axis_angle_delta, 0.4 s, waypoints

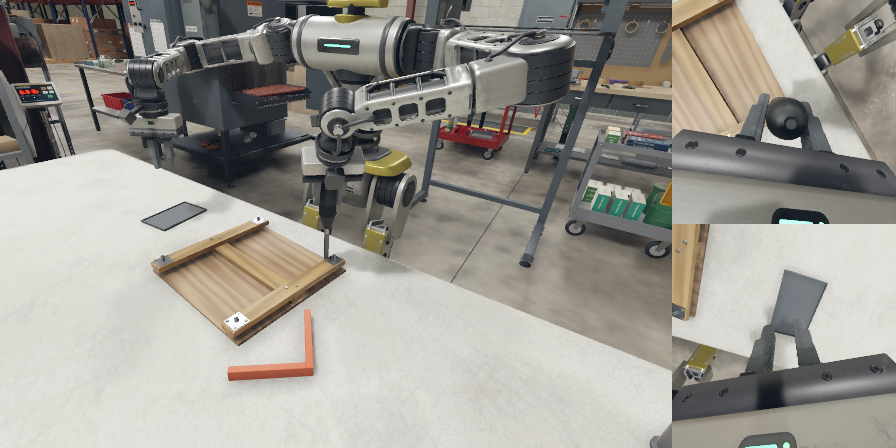R 411 -311 172, 0 0 -100, 58 -82 0, 24. L 326 139 181, -31 -31 -90, -71 71 0, 36. Base. Camera 857 522 481, -73 -49 -48, -58 82 4

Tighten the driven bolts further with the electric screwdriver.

right position: 0.0 0.0 0.0; gripper: 2.3
left position: 0.0 0.3 -0.2; rotation: -0.21 0.24 0.95 0.6; gripper: 2.6
base: -0.1 0.0 0.0
